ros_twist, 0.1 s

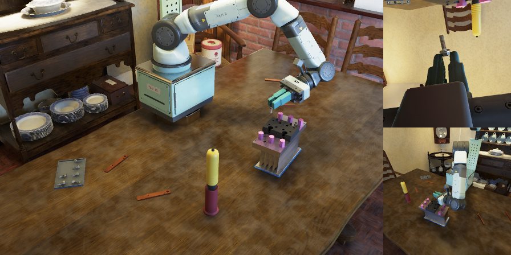R 452 7 229, -24 -93 -26, 97 -23 -6, 10. Camera 1024 -1010 877, -57 61 -55, 73 68 0

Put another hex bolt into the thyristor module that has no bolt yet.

twist: {linear: {x: 0.037, y: 0.098, z: -0.080}, angular: {x: -0.22, y: -0.11, z: 0.17}}
gripper: {position: 0.000}
